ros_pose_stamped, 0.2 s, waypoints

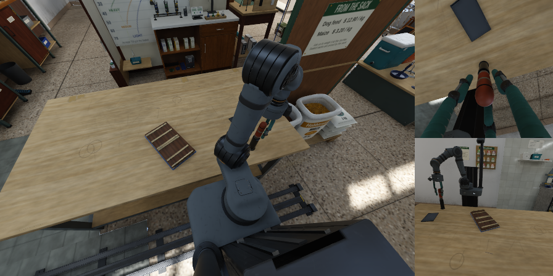R 344 -239 175, 0 0 -100, 42 -91 0, 56. Base. Camera 8 148 747, 54 -16 -83, -29 -96 0
pose: {position: {x: 0.3444, y: -0.2386, z: 0.1746}, orientation: {x: 0.977, y: 0.213, z: 0.001, w: 0.002}}
gripper: {position: 0.0557}
base: {forward: 0.0000, left: 0.0000, turn_left: 0.000}

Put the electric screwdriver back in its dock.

pose: {position: {x: 0.3453, y: -0.2391, z: 0.2071}, orientation: {x: 0.977, y: 0.213, z: 0.001, w: 0.001}}
base: {forward: 0.0000, left: 0.0002, turn_left: 0.000}
